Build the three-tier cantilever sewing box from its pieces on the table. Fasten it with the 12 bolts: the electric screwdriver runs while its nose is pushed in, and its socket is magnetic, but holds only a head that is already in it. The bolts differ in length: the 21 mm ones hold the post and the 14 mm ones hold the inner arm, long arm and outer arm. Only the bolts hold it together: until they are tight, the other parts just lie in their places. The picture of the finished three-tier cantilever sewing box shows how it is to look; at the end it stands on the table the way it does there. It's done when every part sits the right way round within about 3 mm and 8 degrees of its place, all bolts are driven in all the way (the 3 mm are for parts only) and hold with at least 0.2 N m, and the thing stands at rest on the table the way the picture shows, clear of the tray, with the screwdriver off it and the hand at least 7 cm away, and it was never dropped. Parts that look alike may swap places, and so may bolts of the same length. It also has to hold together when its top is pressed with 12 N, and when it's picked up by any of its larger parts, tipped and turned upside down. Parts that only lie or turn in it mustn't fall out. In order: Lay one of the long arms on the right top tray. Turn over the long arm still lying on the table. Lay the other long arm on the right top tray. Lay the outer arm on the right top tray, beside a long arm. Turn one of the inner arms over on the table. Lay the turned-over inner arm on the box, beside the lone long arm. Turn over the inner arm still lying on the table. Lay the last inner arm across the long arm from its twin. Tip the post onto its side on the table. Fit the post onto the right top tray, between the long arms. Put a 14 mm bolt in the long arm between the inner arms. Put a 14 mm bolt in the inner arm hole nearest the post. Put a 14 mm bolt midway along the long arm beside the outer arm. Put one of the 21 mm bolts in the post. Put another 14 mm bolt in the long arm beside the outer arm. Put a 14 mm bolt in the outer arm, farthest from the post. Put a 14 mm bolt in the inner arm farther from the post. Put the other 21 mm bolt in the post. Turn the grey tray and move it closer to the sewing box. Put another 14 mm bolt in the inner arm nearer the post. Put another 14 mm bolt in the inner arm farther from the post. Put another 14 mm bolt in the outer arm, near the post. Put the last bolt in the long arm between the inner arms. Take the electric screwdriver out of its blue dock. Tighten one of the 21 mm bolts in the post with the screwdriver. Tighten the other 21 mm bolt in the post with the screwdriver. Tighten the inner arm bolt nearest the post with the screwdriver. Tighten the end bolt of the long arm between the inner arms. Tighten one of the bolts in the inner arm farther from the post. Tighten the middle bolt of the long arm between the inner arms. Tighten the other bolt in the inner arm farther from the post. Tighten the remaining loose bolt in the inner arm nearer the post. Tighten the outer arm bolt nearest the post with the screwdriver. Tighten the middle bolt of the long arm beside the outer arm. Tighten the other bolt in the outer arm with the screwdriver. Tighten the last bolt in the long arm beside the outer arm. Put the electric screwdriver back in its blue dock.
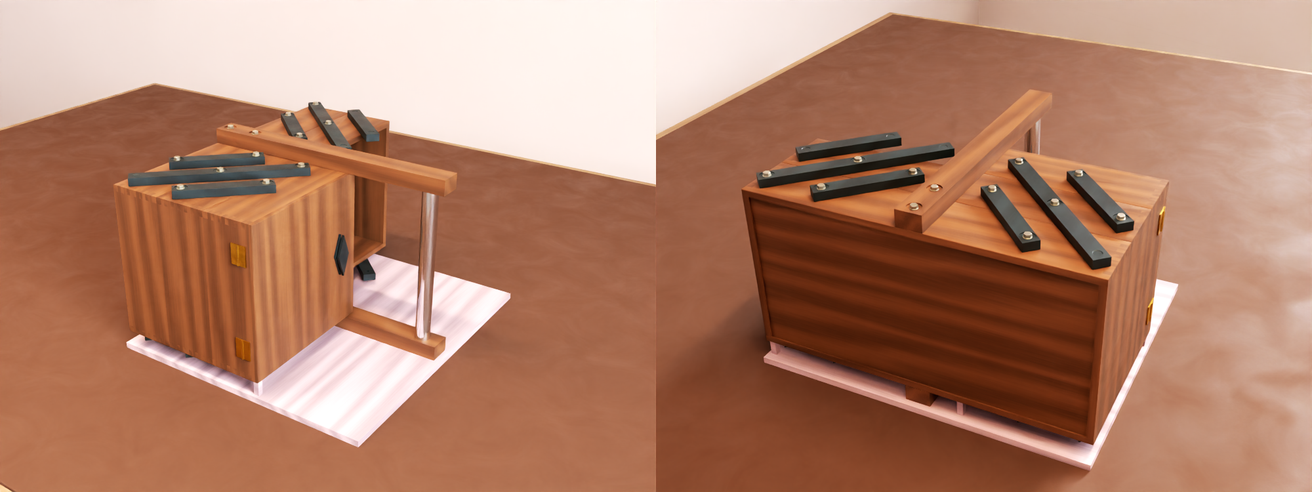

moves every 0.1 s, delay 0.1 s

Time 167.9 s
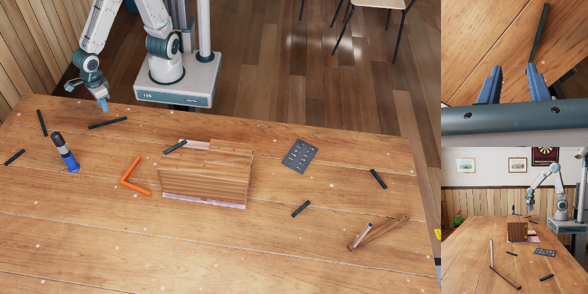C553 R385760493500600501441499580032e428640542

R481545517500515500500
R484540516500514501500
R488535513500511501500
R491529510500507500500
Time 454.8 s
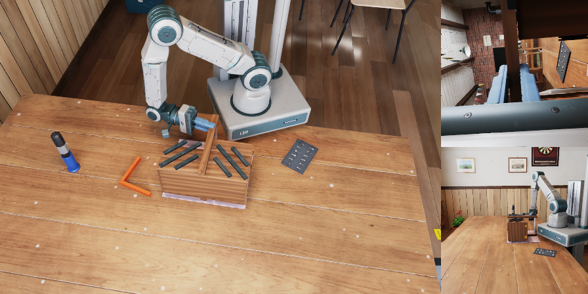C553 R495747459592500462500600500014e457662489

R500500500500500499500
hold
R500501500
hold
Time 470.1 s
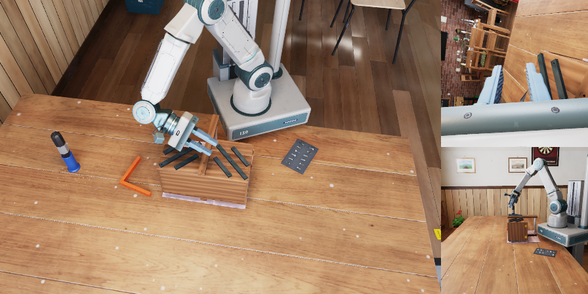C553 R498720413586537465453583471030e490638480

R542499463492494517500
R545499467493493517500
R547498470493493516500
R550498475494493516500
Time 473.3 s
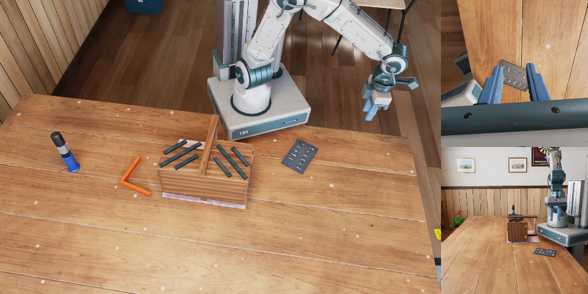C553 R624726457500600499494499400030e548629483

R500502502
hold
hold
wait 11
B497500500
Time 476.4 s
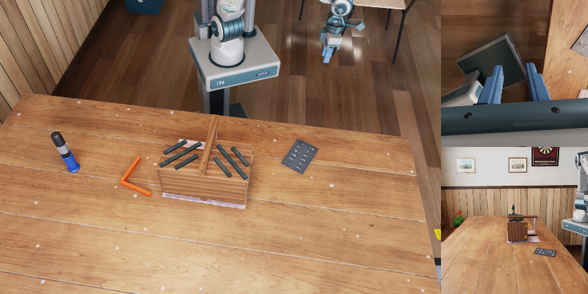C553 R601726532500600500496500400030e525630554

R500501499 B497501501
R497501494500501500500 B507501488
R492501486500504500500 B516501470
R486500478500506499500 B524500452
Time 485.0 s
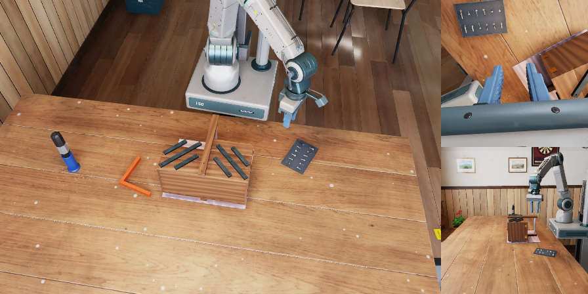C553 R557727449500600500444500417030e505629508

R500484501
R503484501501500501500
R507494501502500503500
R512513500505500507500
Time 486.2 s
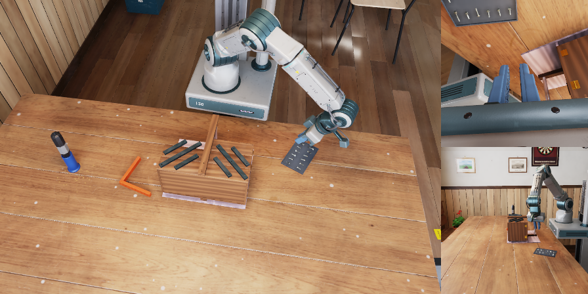C553 R570754451457586528444500417013e528655473

R512550504512500518500
R511546504511500517500
R509542504510499515500
R507535503508499511500
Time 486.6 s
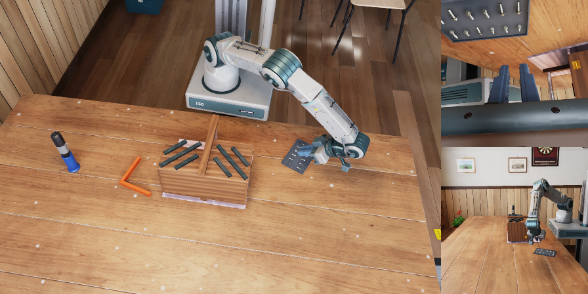C553 R575774452438567541445499417013e546681463

R504529503506500508500
R502522503503500505500
R501517503
R500509501
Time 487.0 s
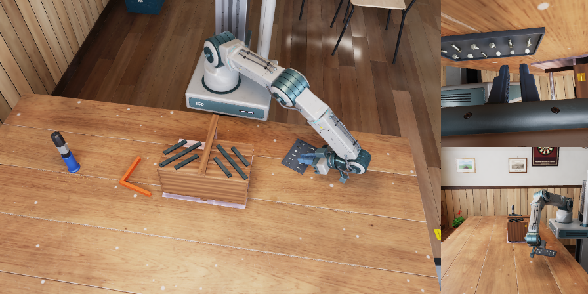C553 R577785454431557545445500416013e555699461

R499503500
hold
hold
R500500500
hold
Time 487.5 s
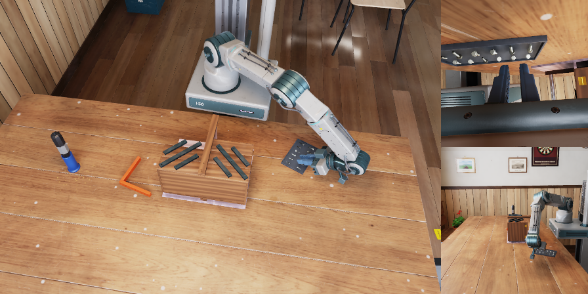C553 R577786454431557545445500416013e555700461

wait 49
R498501502
R492503507500498499500
R486505511500497499500
R484506511500497500500e491490497
R486507509500498500500
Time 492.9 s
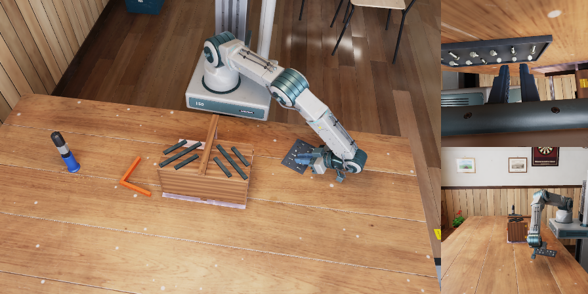C553 R574788456431558543447500415013e554698461

R492509506
R497508503
R499505500
hold
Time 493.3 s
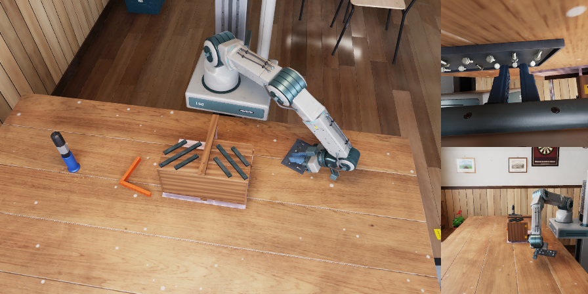C553 R570791459430557542449500414013e553697460

R500501500
R500501500500499500487
hold
hold
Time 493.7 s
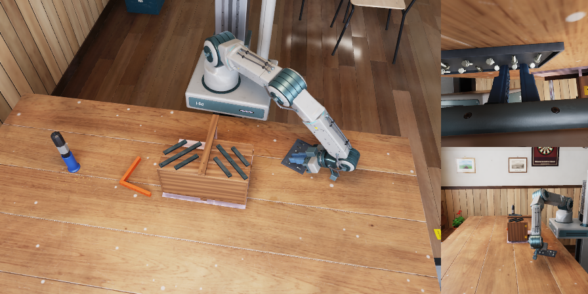C553 R570791459430557542449500414006e553698460

hold
hold
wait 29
R499499500
R499490500
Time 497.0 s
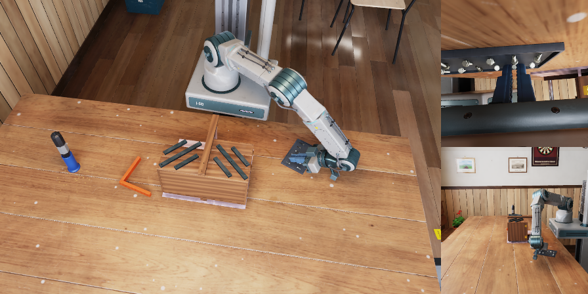C553 R570791459429557541449500414006e553698460

R496478500499500498500
R488466498497500493500
R479461495495500487500
R472459493493500483500
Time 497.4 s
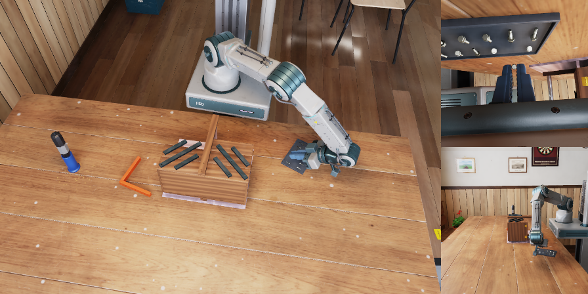C553 R569784458431561540450500414006e549689461

R470459493492500482500
R468460493492499481500
R467460492492499481500
R466461492491499481500
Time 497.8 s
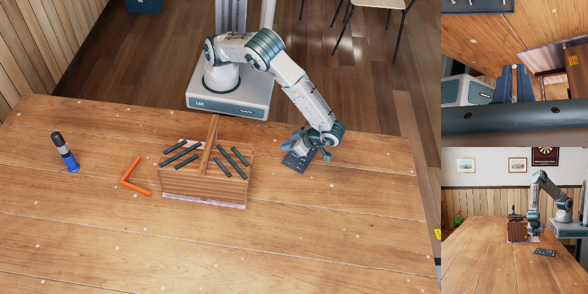C553 R557768455449580532451504413006e529662466

R465462492491499481500
R465463491491499482500
R464464490491499482500
R463465490491499482500
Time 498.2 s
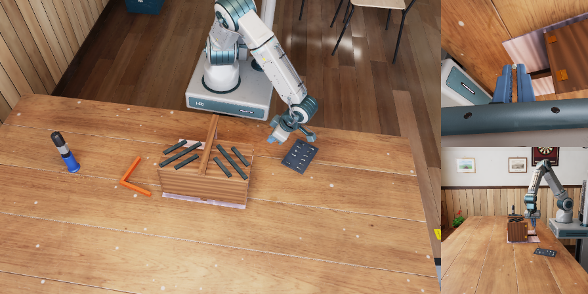C553 R543753452472594521454506411006e508641483

R462466490491498481500
R461467490491498481500
R459469490491498482500
R457471490490499482500
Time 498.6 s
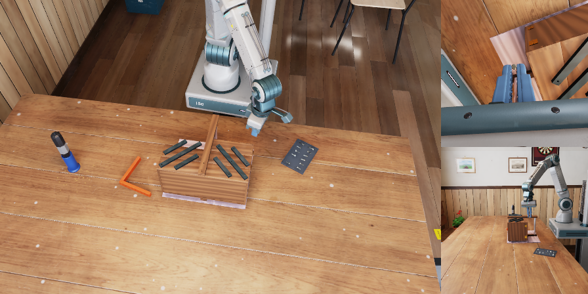C553 R528739448497600509458507410006e496630506

R455475489490499482500
R453484489490498482500
R455495489491498483500
R463511491491498484500
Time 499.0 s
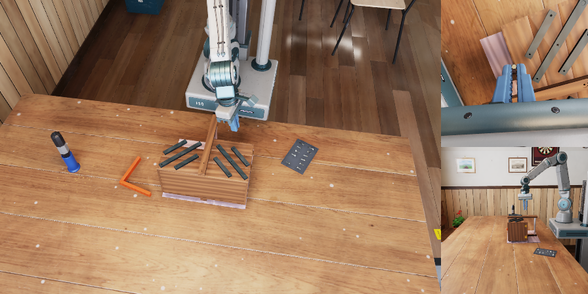C553 R511729443523597496461505408006e495626521

R474523493492499487500
R485529495495499491500
R492527498
R497521500499500499500
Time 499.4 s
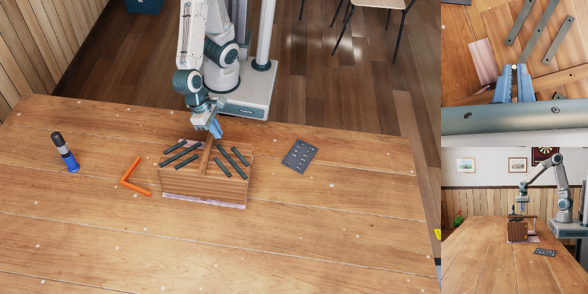C553 R499736440541590487463503407006e485628516

R500514501
R500507500
R500503500
hold
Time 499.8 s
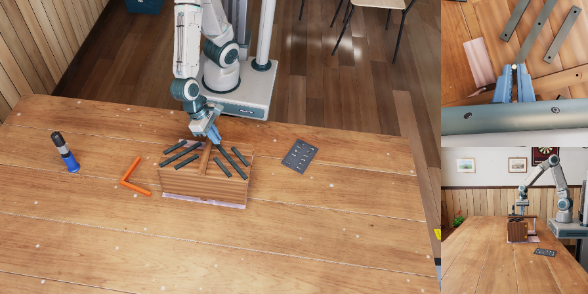C553 R498742440542590486463503407006e481630512

hold
hold
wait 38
R500501500
R499505501e494503500
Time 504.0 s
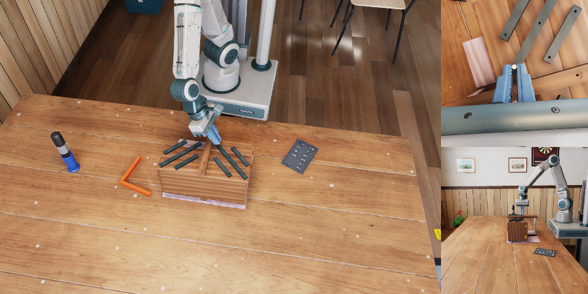C553 R498743440542590486463503407006e480630512

R499507501
R499507501
R500505501
hold
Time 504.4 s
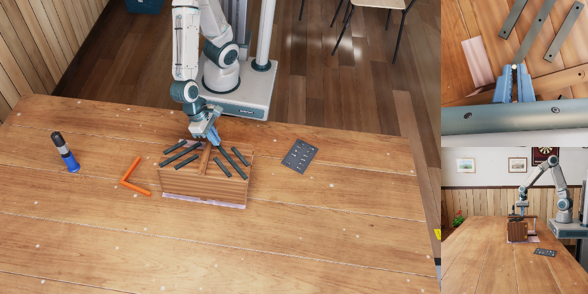C553 R498745440542590486463503407006e478631512

R499502500
hold
R500501500
hold
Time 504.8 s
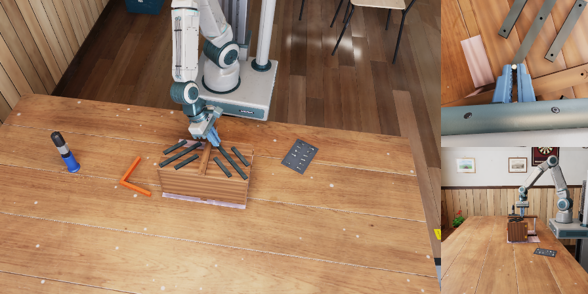C553 R498746440542590486463503407006e478631511

R500501500
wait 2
R500501500
hold
R500502500
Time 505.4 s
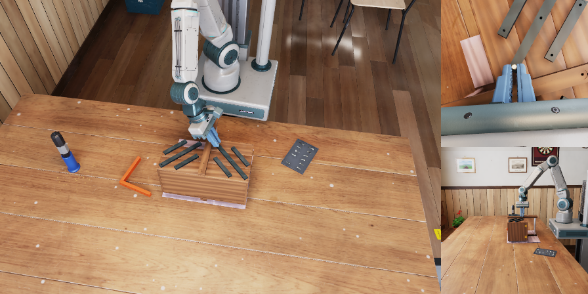C553 R498746440542590486463503407006e477631511

R500502500
hold
hold
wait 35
R500500500500500500515
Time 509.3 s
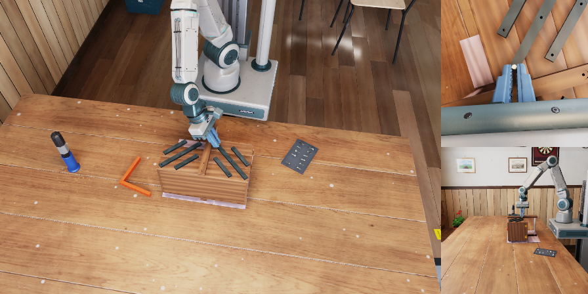C553 R498747440542590486463503407006e477632511

R500500500500500500507
hold
hold
hold
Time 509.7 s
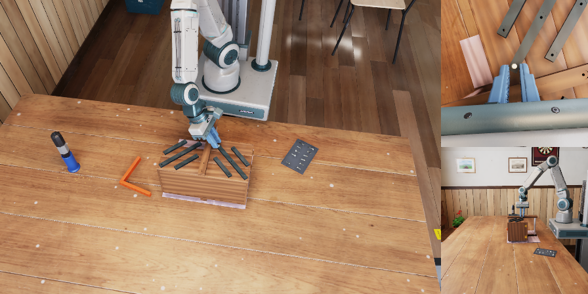C553 R498747440542590486463503407013e477632511

hold
hold
R500493500
R500483500
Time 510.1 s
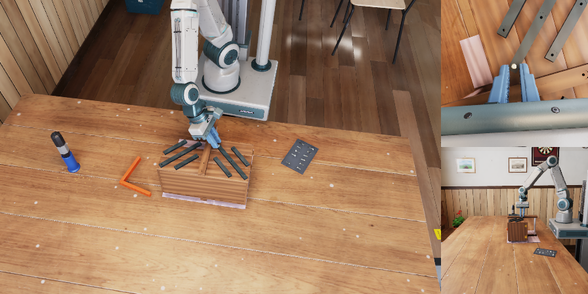C553 R498747440542590486463503407013e477632511

R503473494501500502500
R508470484503500504500
R515476471506501508500
R522486461508502511500
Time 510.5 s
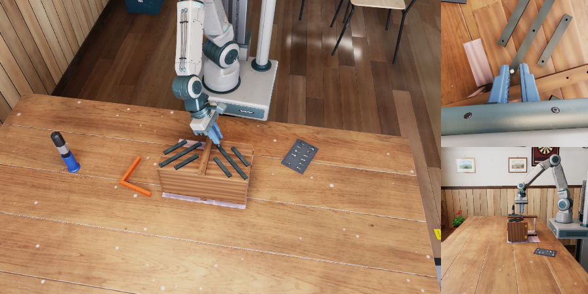C553 R500736436538592488463504407013e482630514

R529497457509502512500
R533504457510502513500
R537509462510503514500
R541511465509503514500
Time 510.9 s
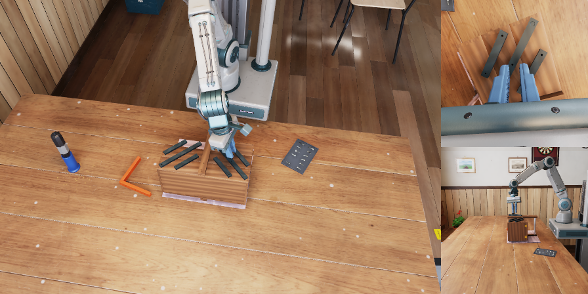C553 R511735420521598500459509409013e484635498

R544514471509503514500
R545517477509503514500
R546519483509503514500
R548519489508503514500
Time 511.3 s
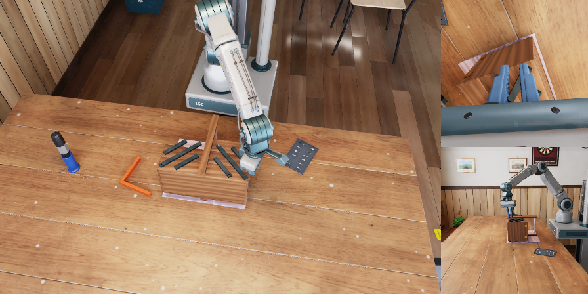C553 R529741409502599512453512412013e495645478

R548521495508502514500
R548523501508502514500
R548524507508502514500
R547524514508503515500
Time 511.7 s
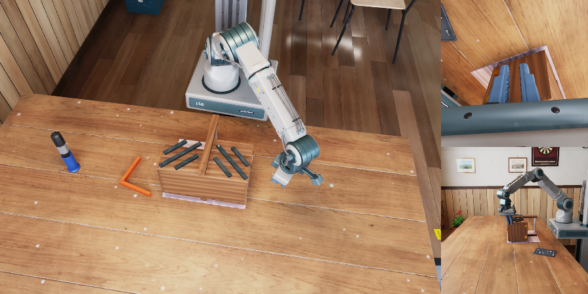C553 R548750407483596524448512415013e513660464

R545524521508502515500
R542524526508502515500
R538525532508502514500
R533526536508502514500
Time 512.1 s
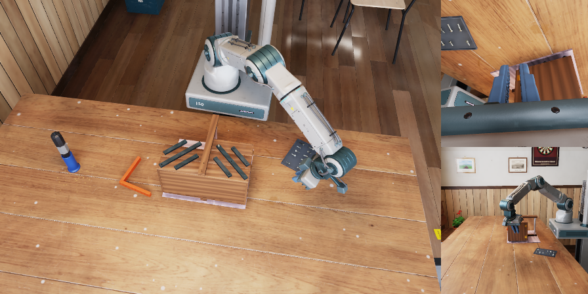C553 R566759416464587535443509418013e533675459

R528526541508502515500
R524526544507502515500
R519526547507502515500
R513526548507502515500
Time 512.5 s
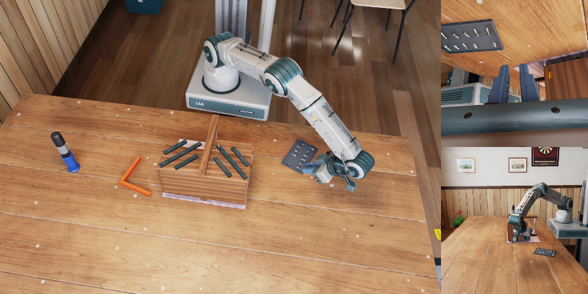C553 R577770433449573544439505421013e548687461

R508525546507501513500
R505524542506501511500
R502521535504501508500
R500519529
